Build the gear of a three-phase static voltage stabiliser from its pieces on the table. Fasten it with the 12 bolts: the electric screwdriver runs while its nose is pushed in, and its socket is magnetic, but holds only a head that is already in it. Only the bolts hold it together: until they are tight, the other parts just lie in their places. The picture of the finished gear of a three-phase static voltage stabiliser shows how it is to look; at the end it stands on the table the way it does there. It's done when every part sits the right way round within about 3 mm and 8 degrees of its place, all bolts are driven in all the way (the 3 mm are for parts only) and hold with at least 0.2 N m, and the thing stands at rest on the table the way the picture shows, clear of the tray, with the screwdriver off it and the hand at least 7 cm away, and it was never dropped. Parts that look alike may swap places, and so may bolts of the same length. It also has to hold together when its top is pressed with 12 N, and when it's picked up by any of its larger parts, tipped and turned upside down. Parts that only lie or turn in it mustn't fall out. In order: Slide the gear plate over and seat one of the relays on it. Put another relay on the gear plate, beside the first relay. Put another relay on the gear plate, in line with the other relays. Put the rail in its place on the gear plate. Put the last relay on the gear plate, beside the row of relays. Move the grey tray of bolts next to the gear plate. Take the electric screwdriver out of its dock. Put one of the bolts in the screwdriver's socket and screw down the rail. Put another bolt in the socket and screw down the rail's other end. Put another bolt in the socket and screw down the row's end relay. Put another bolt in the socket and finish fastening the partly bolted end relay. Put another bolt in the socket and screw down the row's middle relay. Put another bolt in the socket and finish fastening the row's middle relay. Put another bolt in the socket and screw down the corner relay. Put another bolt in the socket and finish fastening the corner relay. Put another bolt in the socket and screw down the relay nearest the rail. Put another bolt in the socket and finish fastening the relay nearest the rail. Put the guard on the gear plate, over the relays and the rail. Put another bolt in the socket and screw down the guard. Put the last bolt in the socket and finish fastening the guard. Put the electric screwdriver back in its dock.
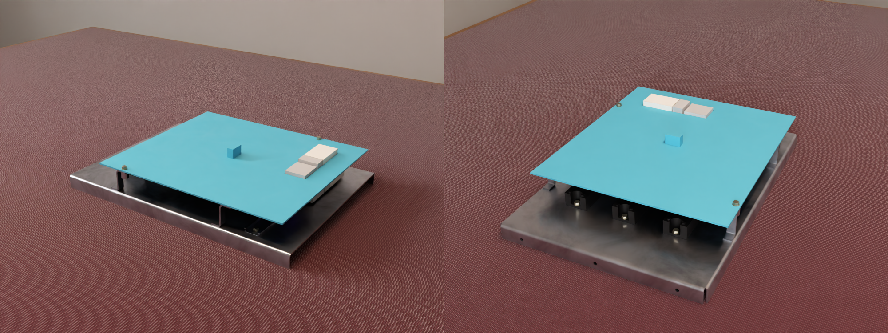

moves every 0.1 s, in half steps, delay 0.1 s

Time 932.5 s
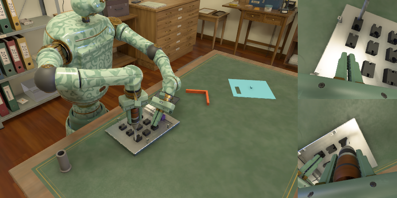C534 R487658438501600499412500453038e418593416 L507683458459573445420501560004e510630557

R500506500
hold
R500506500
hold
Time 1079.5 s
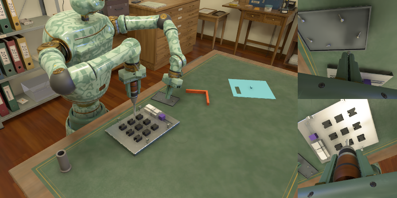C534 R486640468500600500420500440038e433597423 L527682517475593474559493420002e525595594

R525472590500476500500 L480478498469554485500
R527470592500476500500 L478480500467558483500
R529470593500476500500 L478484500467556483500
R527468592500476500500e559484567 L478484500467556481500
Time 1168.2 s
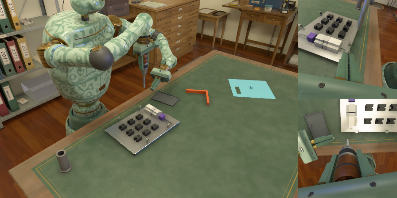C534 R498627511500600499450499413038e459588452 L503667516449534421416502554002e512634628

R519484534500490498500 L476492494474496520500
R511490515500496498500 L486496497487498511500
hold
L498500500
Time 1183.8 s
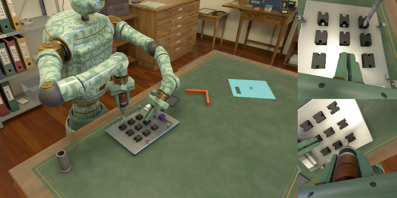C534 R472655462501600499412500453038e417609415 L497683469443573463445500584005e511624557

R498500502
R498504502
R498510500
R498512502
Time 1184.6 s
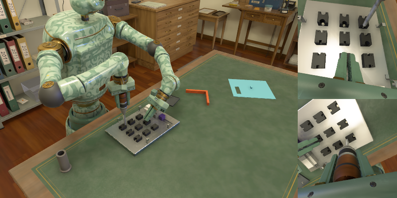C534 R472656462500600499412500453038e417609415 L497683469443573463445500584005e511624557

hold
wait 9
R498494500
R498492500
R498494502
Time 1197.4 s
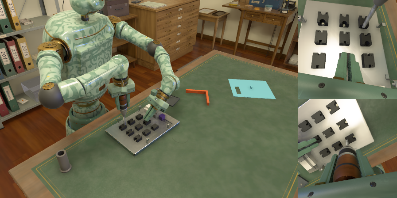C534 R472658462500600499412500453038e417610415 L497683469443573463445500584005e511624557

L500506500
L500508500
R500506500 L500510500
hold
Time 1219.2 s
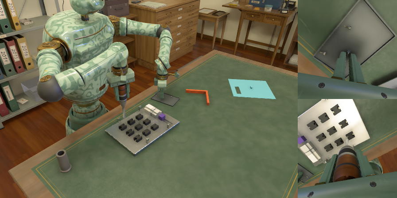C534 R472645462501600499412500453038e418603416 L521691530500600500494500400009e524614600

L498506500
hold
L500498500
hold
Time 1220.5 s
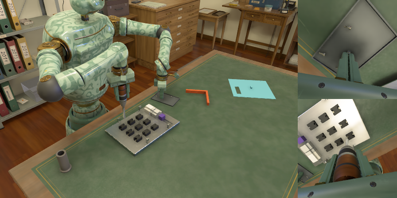C534 R472645462501600499412500453038e418603416 L521692530500600500494500400001e524615599

hold
hold
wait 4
R502494506500498500500 L498494500
R507490515500496500500 L498484500
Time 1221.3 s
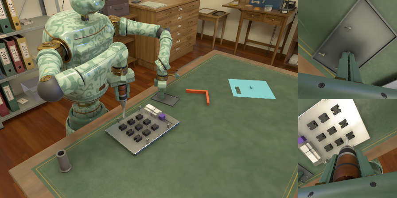C534 R472645462500600499412500452038e418602416 L521691530500600500494500400002e524615599

R516486531500490500500 L498470500
R524480552500484500500 L496456500498504500500
R531474567500478500500 L494454496490516501500
R536470577500476498500 L489462491478534504500
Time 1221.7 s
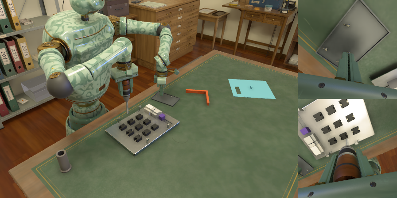C534 R478641472500600499418500442038e429600421 L520683529500600496489496401002e525610602

R540468579500476498500 L485472487467546507500
R542470580500476500500 L481478484463552509500
R540472575500476500500 L481480484461554507500
R538472575500474498500 L479482484458556503500
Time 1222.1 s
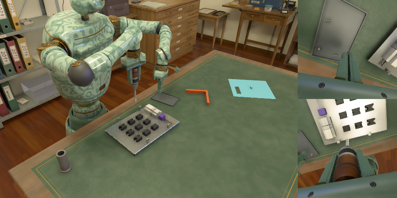C534 R487635489500600499430499428038e445594433 L516678526488595473454470417002e523613613

R536472577500474498500 L477482484456554500500
R536470579500476498500 L477482486454552496500
R538472575502476498500 L479482486452550494500
R536474571502476498500 L479484484450548492500
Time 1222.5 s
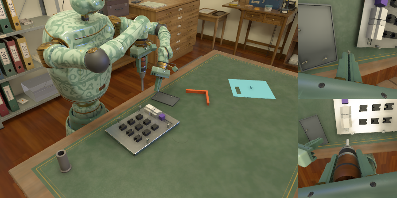C534 R496629506501600499446500416038e456588448 L512674523474582450426449456002e520618622

R529480559500482498500 L479484482449544488500
R521484540500488498500 L479484486447542486500
R512488521 L479484488445540484500
R505494508500498500500 L481486486443536479500
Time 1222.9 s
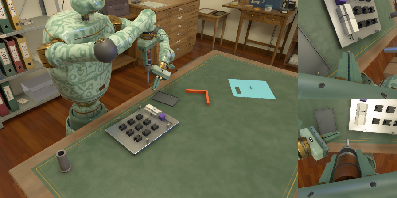C534 R501626516501600499454500411038e461585457 L507670520461561431414450504002e515625628

L483488487444532477500
L483488487442528475500
L481490488440524475500
L483490491442522475500
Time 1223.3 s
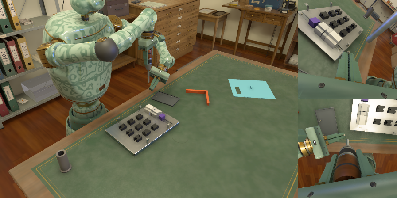C534 R501626516501600499455500411038e461585458 L504668517454535419411477540002e509637630

L484490495453518480500
L486492495467512485500
L492496497481508492500
R498496500
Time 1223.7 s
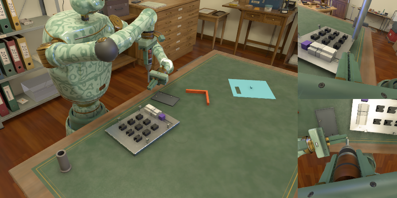C534 R501626516501600499455500411038e461585458 L501666516448518416415499552002e505645629

L498498500
hold
hold
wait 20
L498494500494500502500
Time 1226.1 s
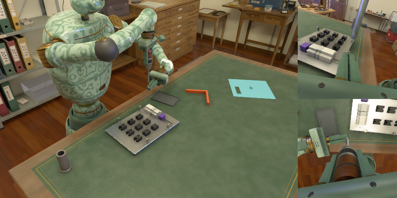C534 R501626516501600499455500411038e461585458 L501666516448518416415499553002e505645629

L496484500483500509500
L496476498477500514500
L496472498475500516500
L498474498477500512500
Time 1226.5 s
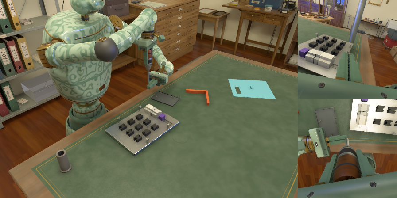C534 R501626516501600499455500411038e461585458 L501662516447504415415499553002e502650628

L498480498485500509500
L498486498494500505500
L496490498
L496494498
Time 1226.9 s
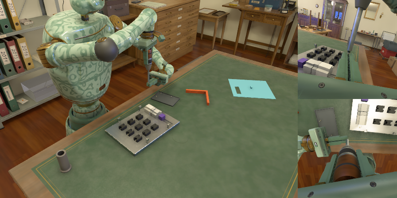C534 R501626516501600499455500411038e461585458 L501659515447493415415499553002e500652627

hold
L498498498
L498498498502500498500
L498496500509500493500
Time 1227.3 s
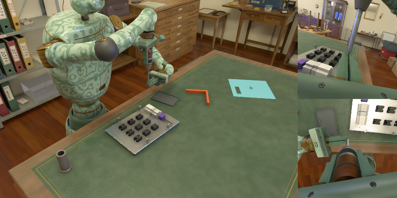C534 R501626516501600499455499411038e461584458 L501659515447493415415499553002e501652627

L498496502519500487500
L500496504525500484500
L502498506525500484500e531448513
R500500500502520498500 L502498506519500489500
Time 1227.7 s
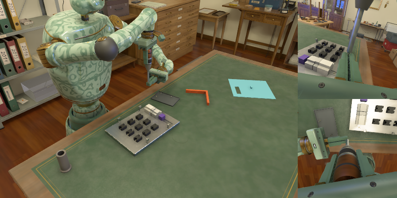C534 R501626516500600499455499411038e461584458 L501658515448512416415500553002e506643630

R500500500502552498500e504520498
R498500500500574500500
R498500500498580500500 L498496500498500500500
R498500500498578500500
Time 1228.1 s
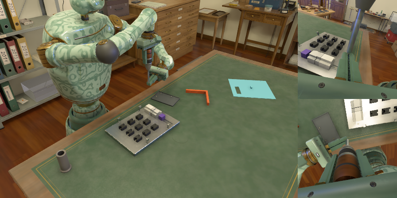C534 R501626516501600499422500437038e462588458 L501658516448518416415499553001e507640630

R498498498500578500500
R498498498500576500500
R498498500500576500500
R500498500498556500500
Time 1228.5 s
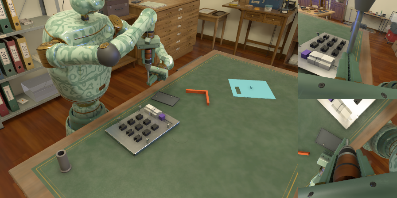C534 R501626516500600500400500492038e463591458 L501658516448518416415500553001e507640630

R500498500498524500500
R498498500
hold
hold
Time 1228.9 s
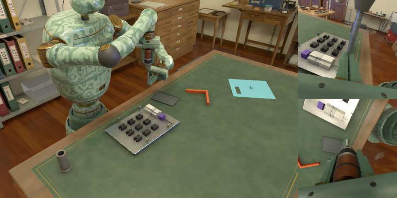C534 R501626516500600499401500510038e463592458 L501658516448518416415500552002e507640630

hold
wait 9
L498500502500500500514
L498500502500500500509
hold
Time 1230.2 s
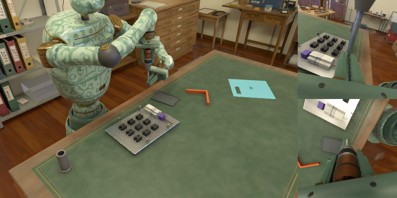C534 R501626516500600499401500510038e463592458 L501658516448518416415500552016e507640630

hold
hold
L504500506
L507502513
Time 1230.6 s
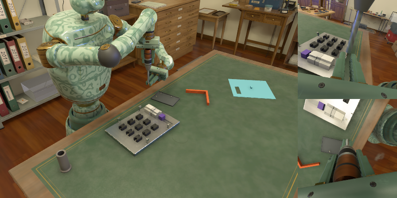C534 R501626516500600499400500510038e463592458 L501659516448518416415500552011e507640631

R498490502 L514506521502502498500
R498482500 L520510524502502496503
R493478489500492500500 L512514495509506491500
R486480475500482500500 L501518458515510483494
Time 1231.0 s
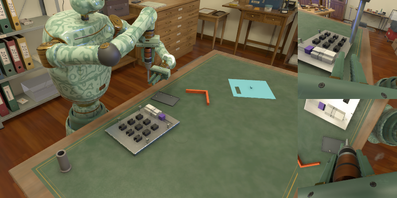C534 R501624515500600499400500507038e462589458 L505661519447523418416501554014e508639631

R476496448500468500500e478504450 L492520427520514478500
R468516427502454500500 L489522417524516476500
R462528419502444500500 L491520413524516478500
R460528419500442500500 L495518411524518478500
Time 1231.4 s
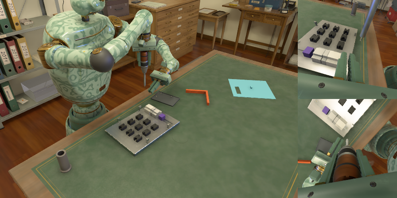C534 R494627501501600500403501474038e455592444 L503666501443544430424505565006e517636610

R458526422498442500500 L493516413524520478500
R460526423498442500500 L493510415522520478500
R460528419500444502500 L491512417522520480500
R459530416500444502500 L488514421522520482500
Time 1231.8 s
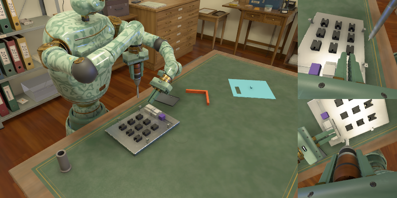C534 R486634483501600500424500435038e440594428 L501669482442564449436503577006e520628581

R460534421500446500500 L485518433519518484500
R462540429500450500500 L486524447515514487500
R472546452500464500500 L487534465
R486552477500482500500 L487540481502502498500
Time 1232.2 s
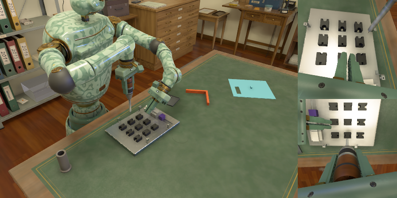C534 R478644468501600501452501412038e425598418 L498675470443574463445499584006e513624560

R494542496498492500500 L493534491500500498500
R498524502498498500500 L494522496
R498510502 L496510500
L498502500
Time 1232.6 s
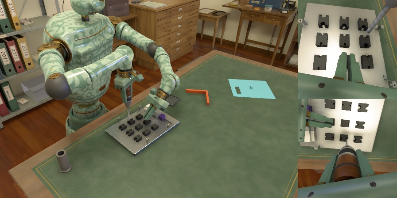C534 R477651467501600500455500411038e424602418 L497681468444574464445500584006e511626557

hold
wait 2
L500500502
L500504502
L498506502
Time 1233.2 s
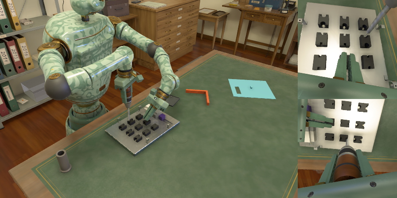C534 R477651467501600500455500411038e424602418 L497681468444574463445500584006e511627558

L498506500
L498508500
L498508502
L498508502
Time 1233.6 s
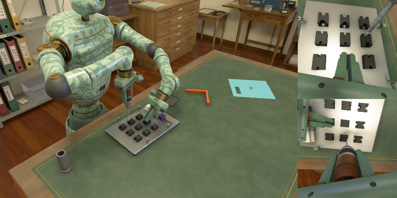C534 R477651467501600500455500411038e424602418 L497683468444574463445500584005e510627557

hold
hold
hold
R500496500
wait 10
R500500502
R500504502
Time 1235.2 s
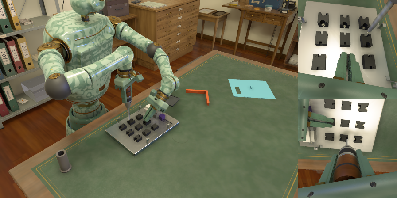C534 R477651467501600500455500411038e424602418 L497683468444574463445500584005e510628557

R500506500
R500506500
R498506500
R498506502
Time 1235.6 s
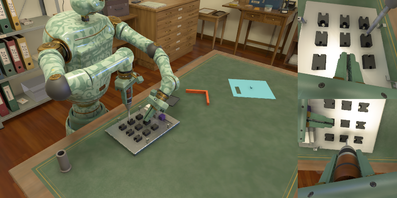C534 R477653467501600500455500411038e424603418 L497683468443574463445500584005e510628557

R500504502
R500504500
R500504500
R500504500
